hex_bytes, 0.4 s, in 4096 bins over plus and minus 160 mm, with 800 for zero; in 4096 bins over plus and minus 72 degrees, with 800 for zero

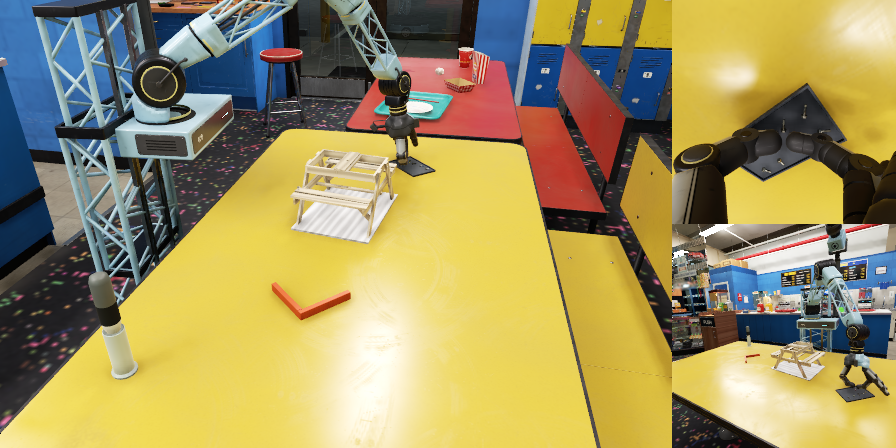R 236 709 1700, 17 99 0, 20 -3 98, 3, tips 0 -14 158, 30 124 157, 0 12 160, -30 124 157. Base. Camera 729, 0 49 87, 100 1 0

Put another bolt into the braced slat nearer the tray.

81580287B80980C7FEF93800800800800800800800800800800800800800800800
